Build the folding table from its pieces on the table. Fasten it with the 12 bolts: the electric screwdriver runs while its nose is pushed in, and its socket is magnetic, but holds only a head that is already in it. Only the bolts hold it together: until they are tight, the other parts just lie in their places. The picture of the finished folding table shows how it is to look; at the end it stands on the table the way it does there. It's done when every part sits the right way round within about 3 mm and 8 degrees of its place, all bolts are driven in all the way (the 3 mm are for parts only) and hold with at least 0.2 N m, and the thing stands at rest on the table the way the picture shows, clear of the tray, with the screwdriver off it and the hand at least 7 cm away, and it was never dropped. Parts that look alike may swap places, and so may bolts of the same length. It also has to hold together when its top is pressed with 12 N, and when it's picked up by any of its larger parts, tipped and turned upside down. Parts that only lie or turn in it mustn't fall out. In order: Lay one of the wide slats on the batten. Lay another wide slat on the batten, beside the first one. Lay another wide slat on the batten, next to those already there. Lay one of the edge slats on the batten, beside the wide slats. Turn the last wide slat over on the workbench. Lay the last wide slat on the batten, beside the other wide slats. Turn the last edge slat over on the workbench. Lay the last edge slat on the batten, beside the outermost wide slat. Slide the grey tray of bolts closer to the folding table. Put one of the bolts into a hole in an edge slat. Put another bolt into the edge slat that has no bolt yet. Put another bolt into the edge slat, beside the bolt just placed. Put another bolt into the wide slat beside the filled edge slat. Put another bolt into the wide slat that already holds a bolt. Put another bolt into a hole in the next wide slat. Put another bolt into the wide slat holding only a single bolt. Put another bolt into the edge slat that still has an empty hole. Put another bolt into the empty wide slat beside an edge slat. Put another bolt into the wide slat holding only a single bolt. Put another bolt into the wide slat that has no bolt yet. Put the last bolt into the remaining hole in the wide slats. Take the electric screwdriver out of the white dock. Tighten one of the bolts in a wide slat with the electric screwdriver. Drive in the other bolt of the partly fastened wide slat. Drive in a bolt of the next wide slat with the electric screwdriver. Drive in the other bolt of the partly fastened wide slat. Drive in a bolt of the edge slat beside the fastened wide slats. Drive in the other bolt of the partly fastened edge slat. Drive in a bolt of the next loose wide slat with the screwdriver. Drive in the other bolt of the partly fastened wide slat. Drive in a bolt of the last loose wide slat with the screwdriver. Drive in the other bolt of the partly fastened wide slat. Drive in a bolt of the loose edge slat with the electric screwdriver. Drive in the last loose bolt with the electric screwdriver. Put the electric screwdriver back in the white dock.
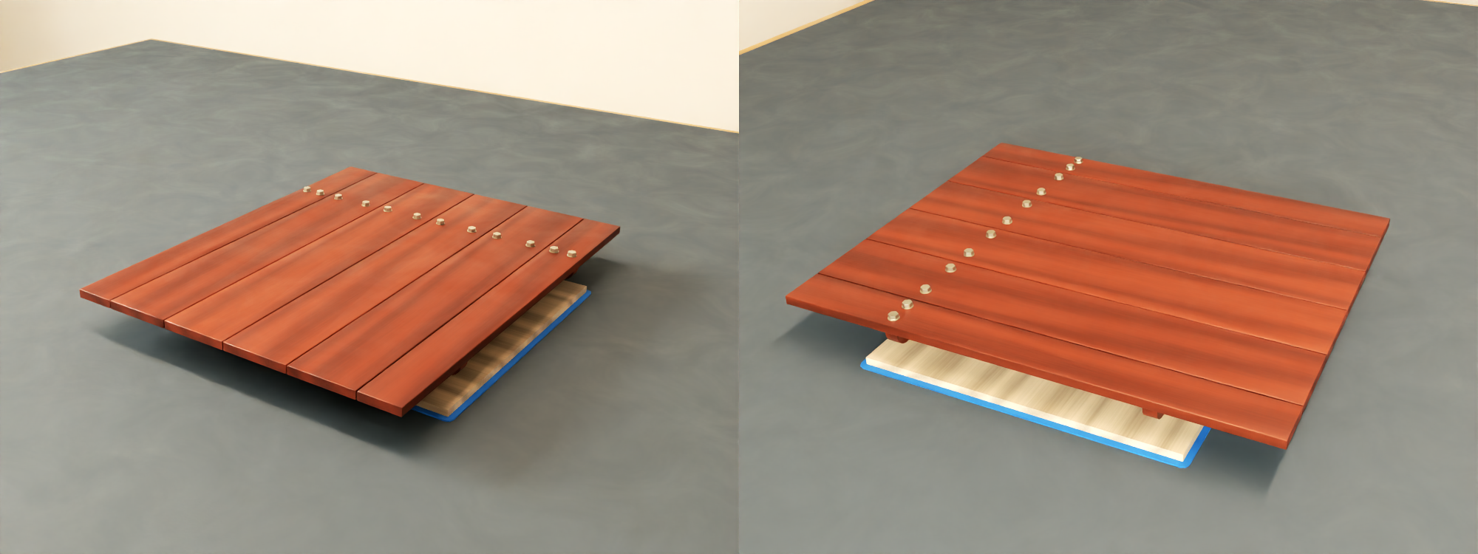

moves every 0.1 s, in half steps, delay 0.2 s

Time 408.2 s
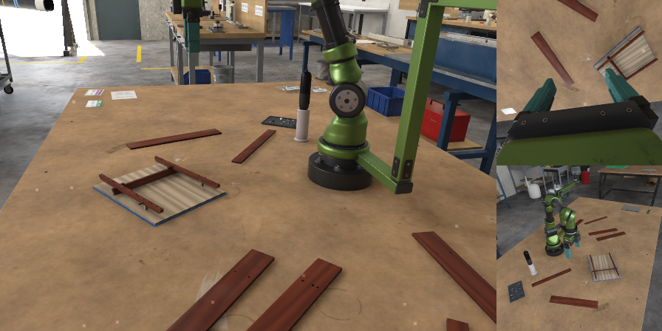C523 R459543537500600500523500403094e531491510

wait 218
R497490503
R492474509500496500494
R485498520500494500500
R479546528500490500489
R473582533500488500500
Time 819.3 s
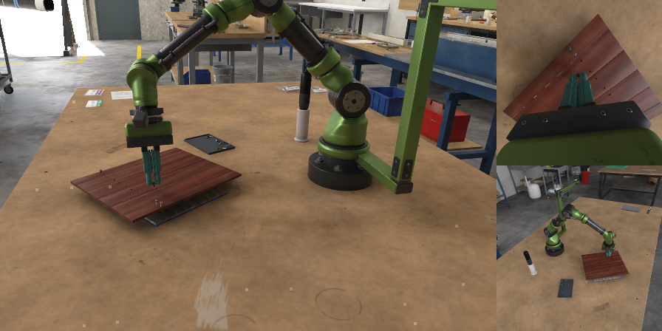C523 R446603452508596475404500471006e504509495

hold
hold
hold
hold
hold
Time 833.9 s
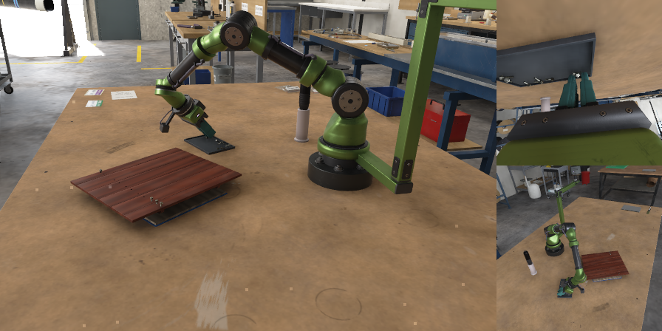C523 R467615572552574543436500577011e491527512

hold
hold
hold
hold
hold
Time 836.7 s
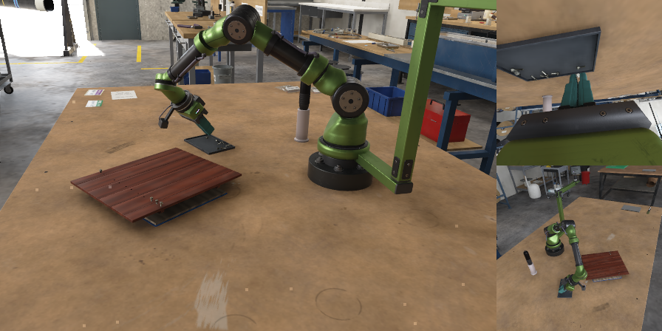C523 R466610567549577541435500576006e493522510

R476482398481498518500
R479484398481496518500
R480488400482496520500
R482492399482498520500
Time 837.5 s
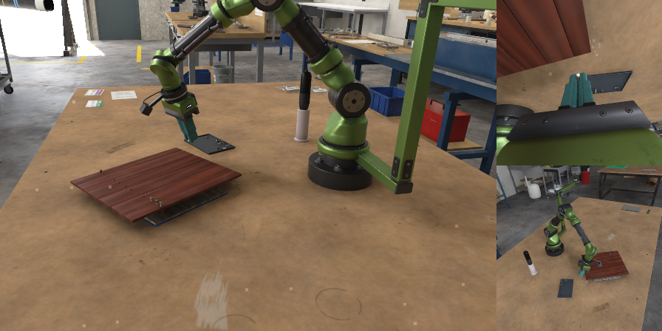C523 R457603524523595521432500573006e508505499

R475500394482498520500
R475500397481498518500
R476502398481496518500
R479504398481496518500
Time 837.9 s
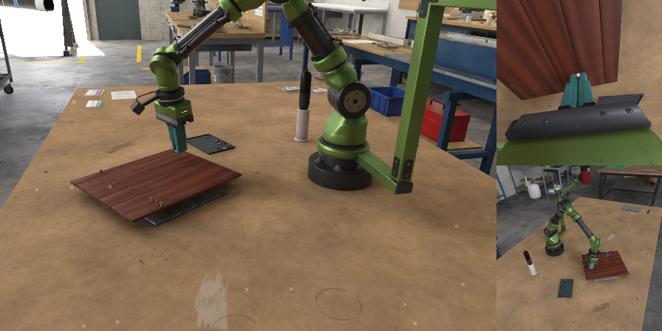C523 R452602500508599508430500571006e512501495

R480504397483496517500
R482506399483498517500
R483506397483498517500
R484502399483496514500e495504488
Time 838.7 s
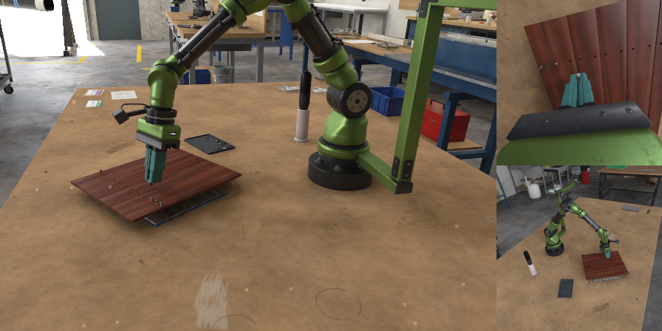C523 R444604457485597483426500568006e513502488

hold
hold
R500500500
hold
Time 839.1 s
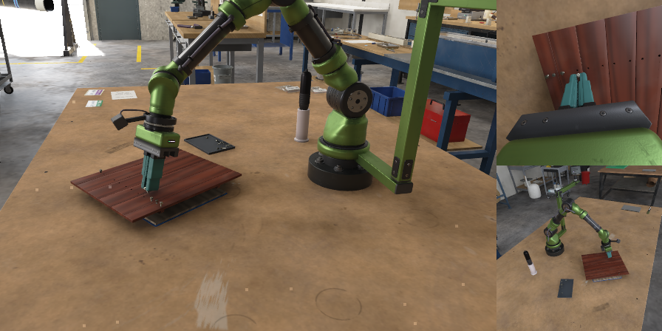C523 R444606454483597481426501567006e512503487

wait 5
R499500498
R495502497
R492506494
R492506494
R495506497
R496506498
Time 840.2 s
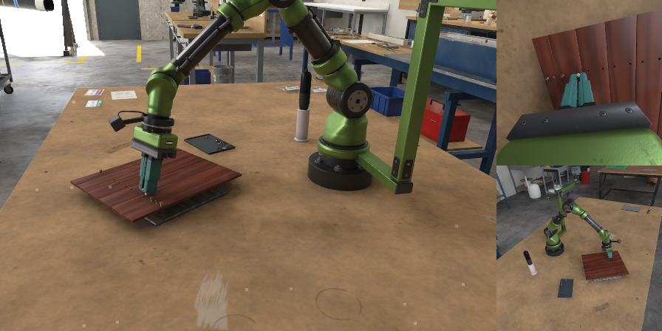C523 R443607453483597481426501567006e511504486

R499506498
hold
hold
hold
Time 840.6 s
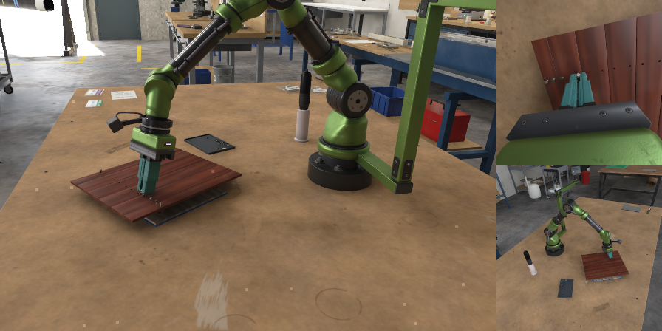C523 R442607453483597481426500567006e510505486

hold
hold
hold
R499506498
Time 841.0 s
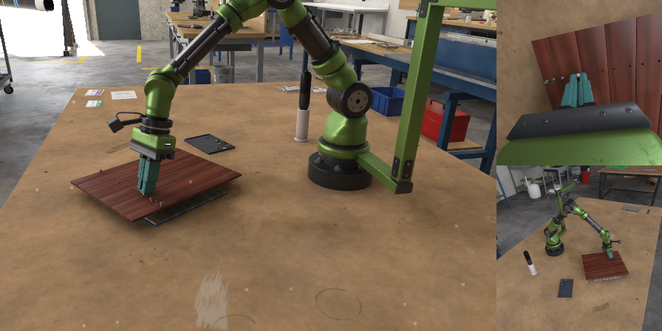C523 R442607453483597481426500567006e510505486

R496504495500500500500
hold
R496504495
R497502497
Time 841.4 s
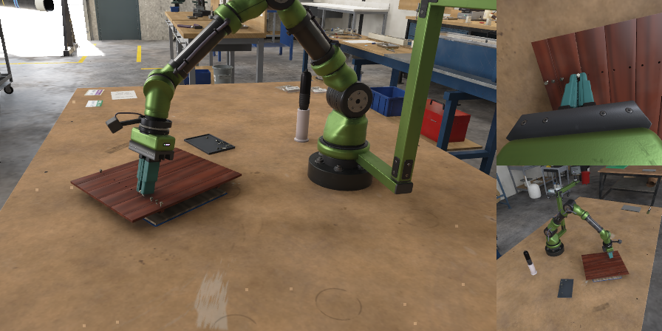C523 R441607452483597481426500567006e510505486

hold
R499502498
R500502500
R501504502
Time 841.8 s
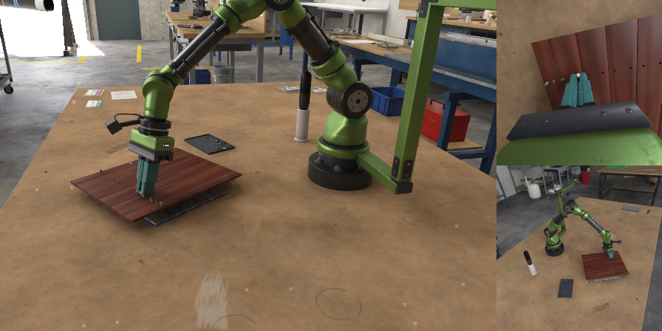C523 R441608452484597481426501567005e509505485

R503502503
R503502503
R504504505
hold
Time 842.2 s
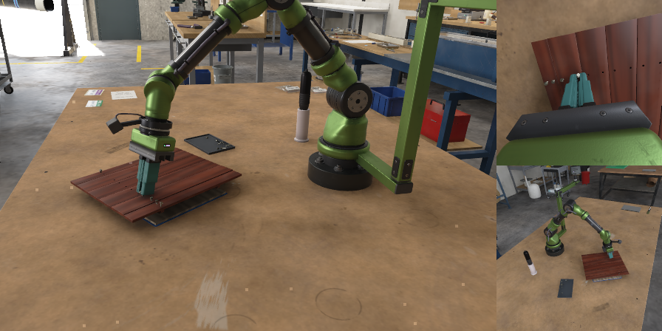C523 R441608452482596480426500567006e510505486

hold
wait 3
R504504505502500499514
R504504505502500499505
hold
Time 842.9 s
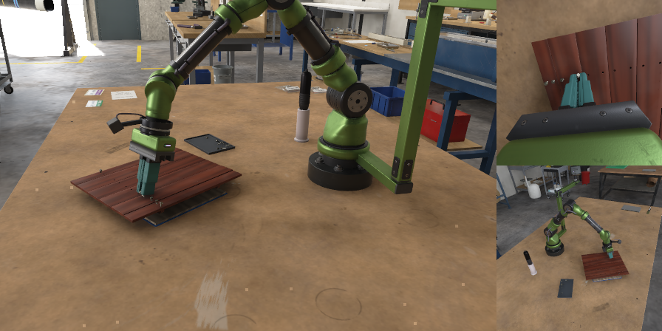C523 R441608452482596480426500567006e510505486

hold
R501500502
R500496500
R500490500
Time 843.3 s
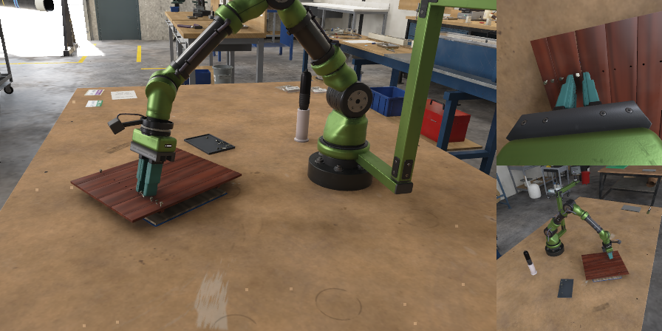C523 R442608453482596480426500567011e510505486

R503484503
R506482508
R508484509
R506488508
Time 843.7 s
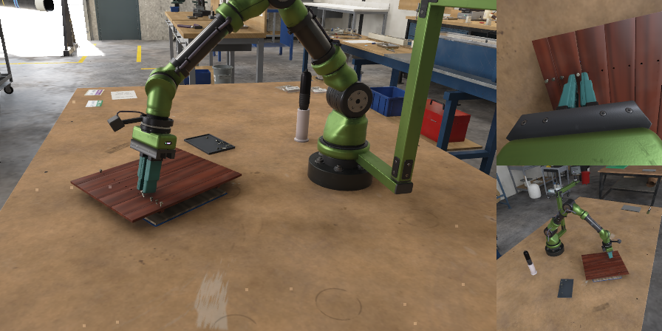C523 R442607453483597481426500567011e511504486

R504494505
hold
hold
R500500500
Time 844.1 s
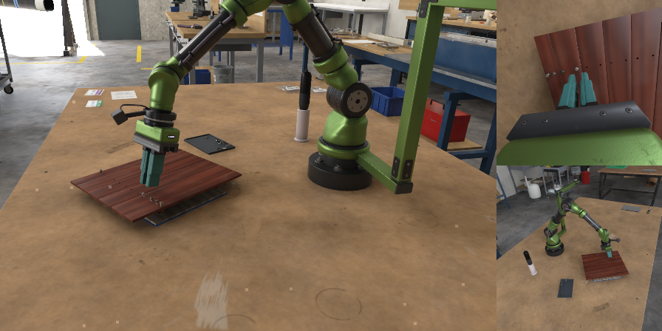C523 R444603454483597481426500567011e513502487

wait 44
R501498502
R502484509500494500500
R504466520500486500500
R508472548500468500500
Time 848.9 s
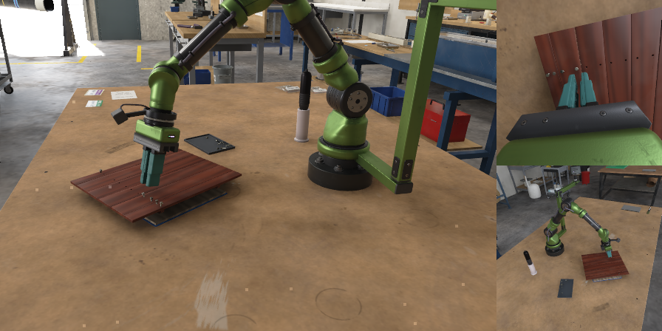C523 R444603455483597481426500567011e513502487

R512492578502450499500
R513506595502438499500
R514510599500432500500
R513508601500430500500
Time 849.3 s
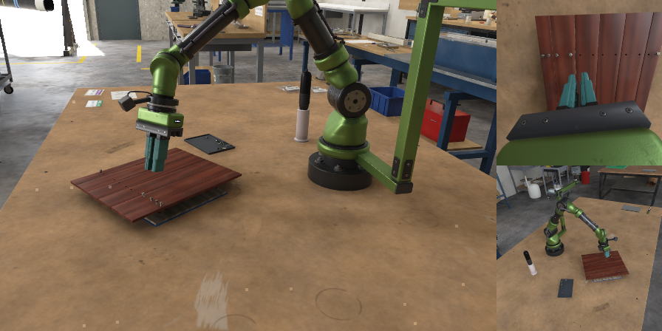C523 R445598462486597478415500553011e515500495

R508504602500430500500
R505502604502428499500e484520562
R508504605502428499500
R508504602500426500500
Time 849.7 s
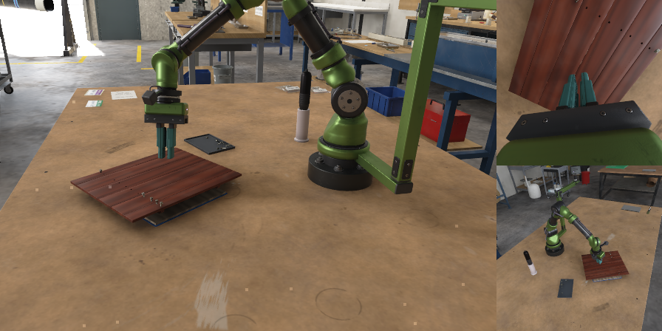C523 R448600487500597474400500500011e513501509

R509504599500424500500
R513506601501424502500
R516508601501424502500
R514508599502424499500
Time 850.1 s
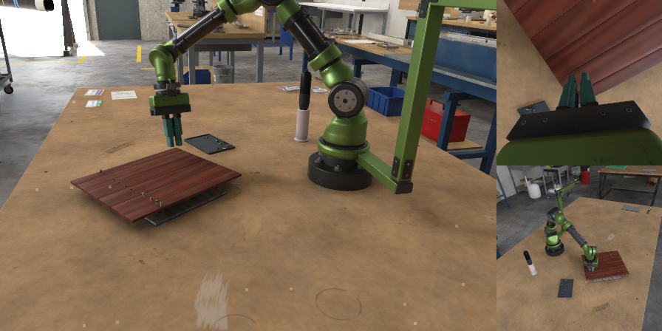C523 R450601509513597478415500447011e510506520

R512510596502426499500
R513516598500426500500
R514522599501428502500
R513524598501430502500
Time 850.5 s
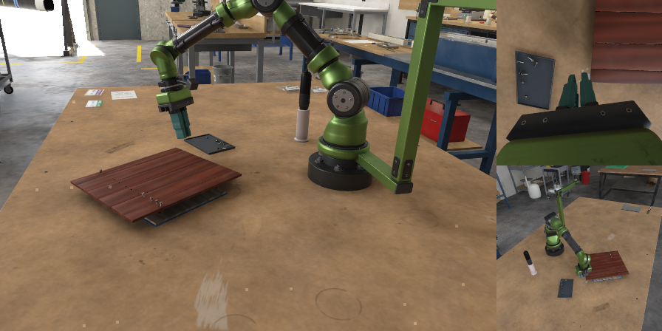C523 R452602528522597487450500413011e508511528

R512522591500434500500e505518535
R510518572500448500500
R507516549501466502500
R503510526501482502500
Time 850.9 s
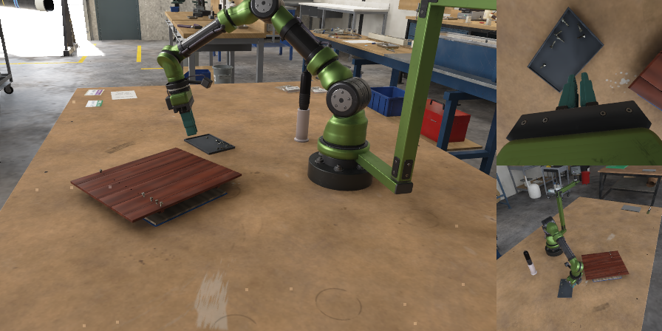C523 R456607551524597501507499400011e509515535

hold
hold
hold
hold
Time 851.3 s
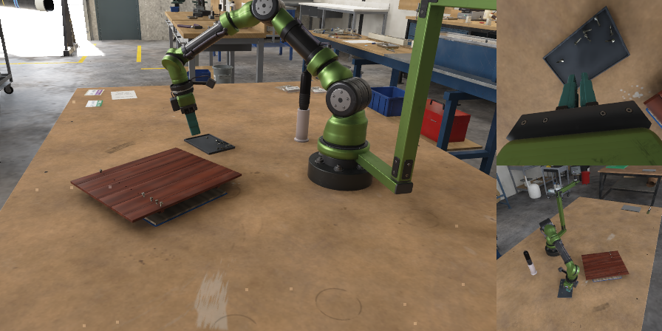C523 R457609558523597505523500403011e509516538

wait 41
R505496493500506500500
R512486480499522506500
R519476461499542511500e531456477
R528474443498560517500
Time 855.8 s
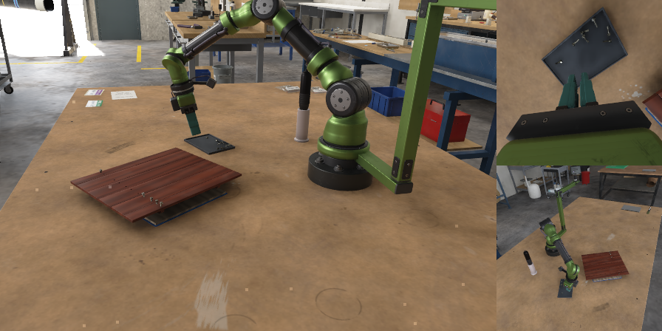C523 R457609558523597505521500402011e510516537

R533472442503570523500
R532464461507570531500e566428438
R529454484511568535500
R525446505519566539500
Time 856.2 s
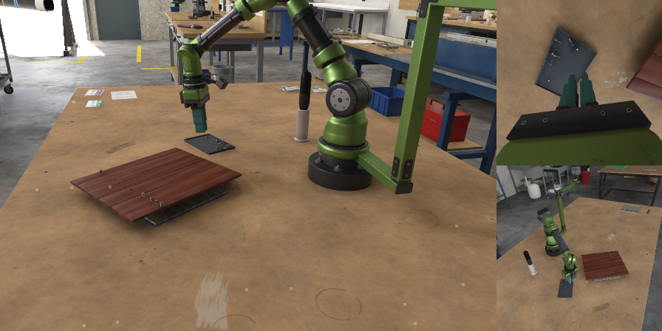C523 R463603546508600499474501403011e519504531

R522446521526562538500
R518450532530556537500
R513460538532550533500
R507484543532540526500
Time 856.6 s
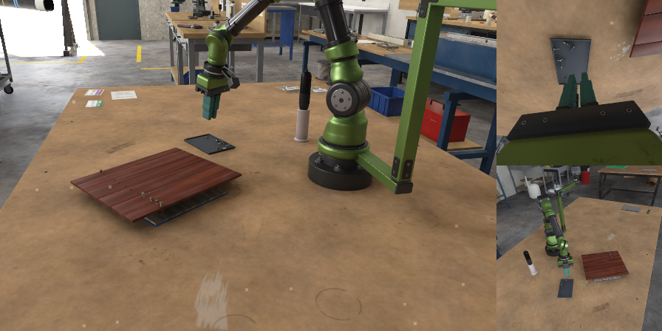C523 R469592548482597517432501426011e535491516

R500506544529534520500
R494520546528532518500
R483544548524524514500e434522508
R471566550519516510500
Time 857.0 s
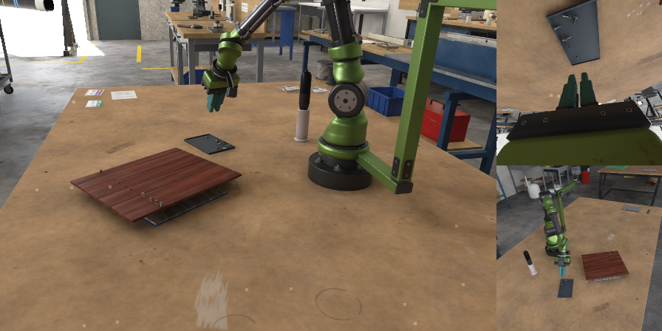C523 R470590558474585545414501449011e540489509

R471576547515512509500
R476574540514508507500
R484562528
R493544516504504502500
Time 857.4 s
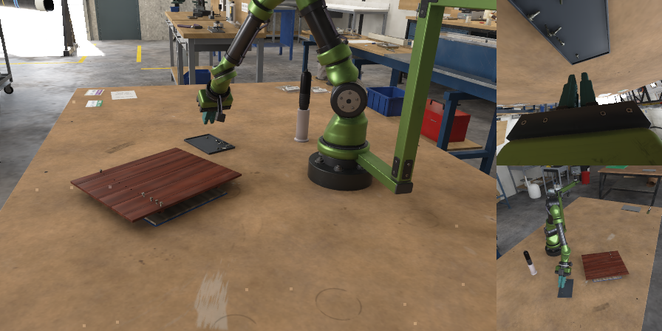C523 R465603568474577559409501459011e522496510

R498522507501502502500
hold
R500502500
hold
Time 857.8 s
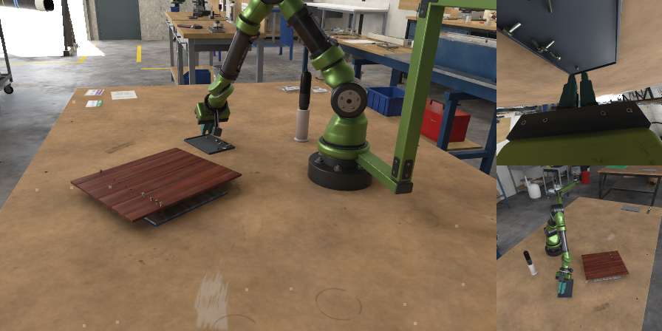C523 R463611571474574562408501461011e512502512

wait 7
R500502500
R502508499
R502512496
R500512497
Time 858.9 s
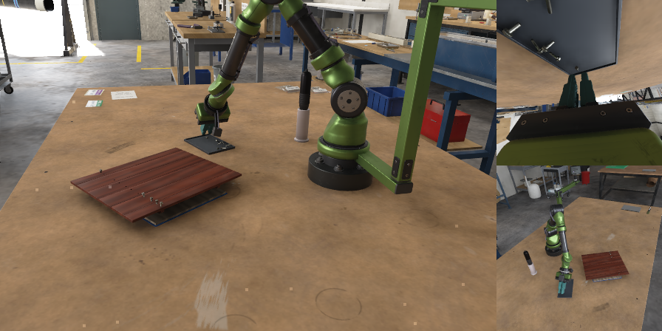C523 R463612571474574561408500460011e512502512

R500510500
R500508500
R500506500
hold
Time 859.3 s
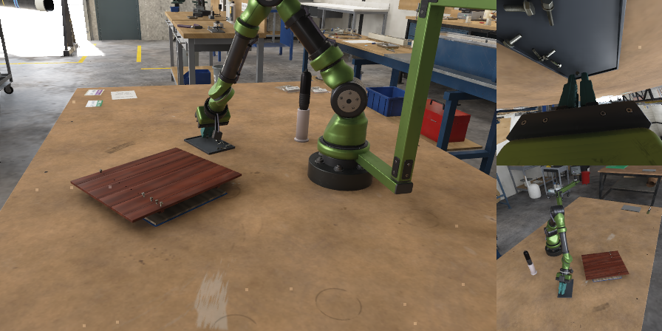C523 R463614570474574561408500461011e510504513

hold
R500500500501500502489
hold
hold
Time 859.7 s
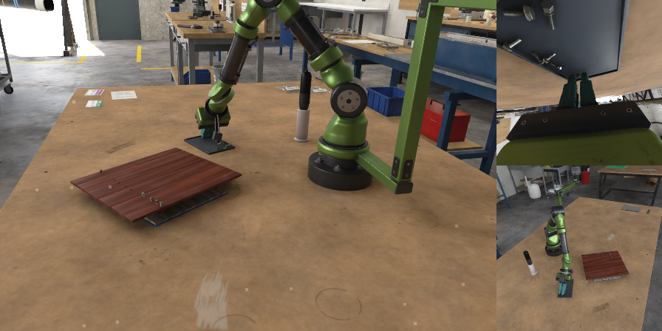C523 R463615570474574561408500461011e510504513

hold
hold
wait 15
R499494498499500498500
R497478487496502498500
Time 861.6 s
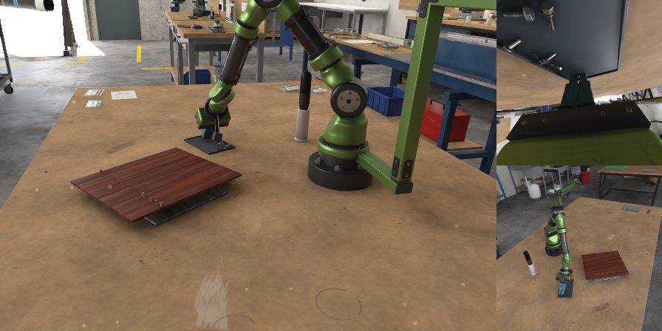C523 R463615570473574562408500461006e510504513

R492464471493502498500e531474487
R484464443486502493500
R480468418480502491500
R477476403475502489500
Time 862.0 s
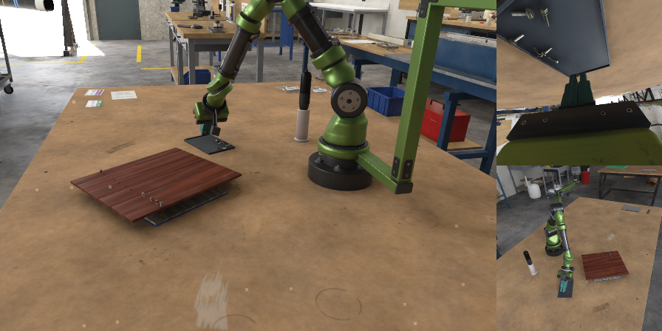C523 R462609566475577559408500462006e513501511

R477480403474502490500
R477484403473502489500
R477488403473502489500e502500512
R474494402474502490500
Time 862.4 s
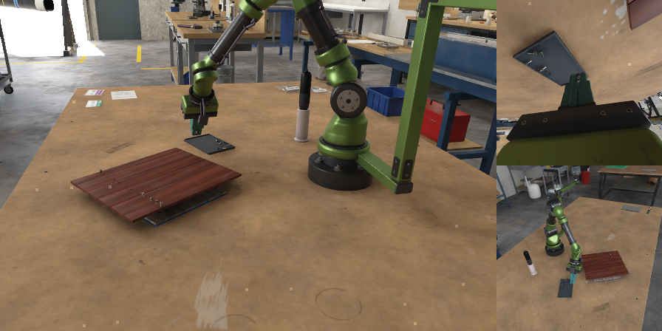C523 R457604545482588545407500463006e520497510

R473496404474502490500
R473496401474502490500
R473496401474504490500
R473498401474502490500
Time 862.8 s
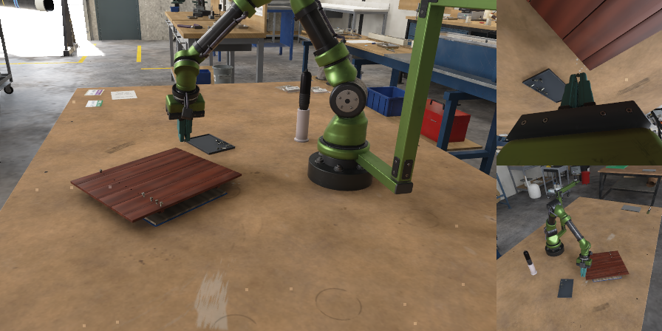C523 R451602524490596527407500464006e518498511

R474498399474502490500
R474500399474502490500
R476502398475502492500e464528501
R477504397476502493500
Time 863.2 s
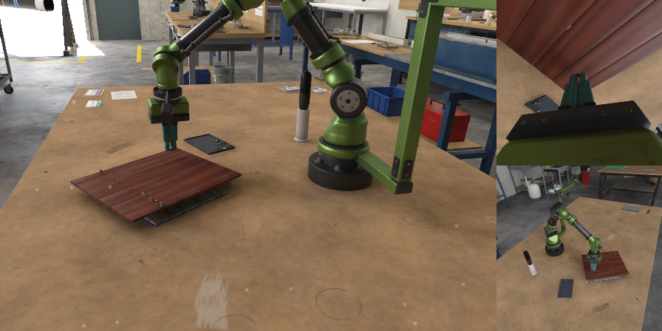C523 R446602505497599510406500466006e512502510

R477504397476504493500
R477502397475502492500
R477500400476502493500
R478504407479502494500
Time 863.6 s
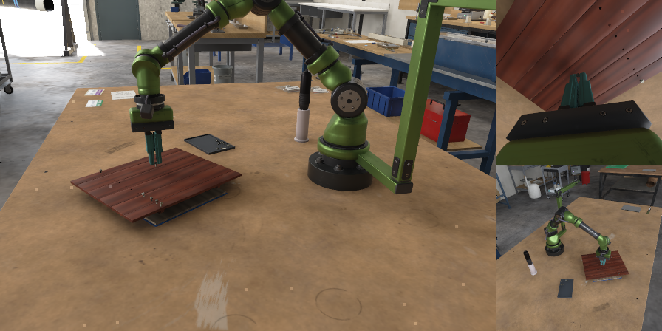C523 R441602479504599490405500468006e505508508

R481510420482502494500
R486516445486502496500
R492516471492502499500
R497510487
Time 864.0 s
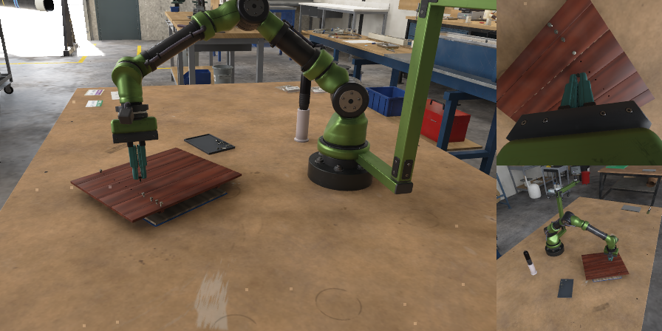C523 R436604460509597476405501469006e497516504

hold
hold
hold
hold
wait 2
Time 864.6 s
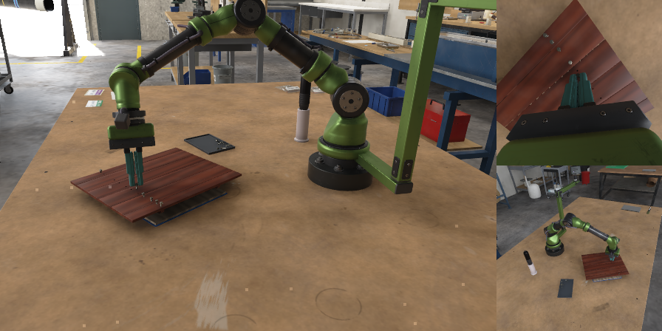C523 R436606458509596473405500470006e495518503

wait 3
R502502499
R503504495
R505506493
R505508493
R502506493
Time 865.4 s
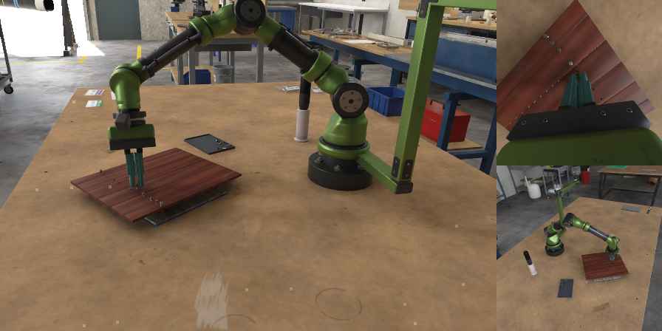C523 R436606457509596473405500470006e495518503

R501504494
hold
hold
hold
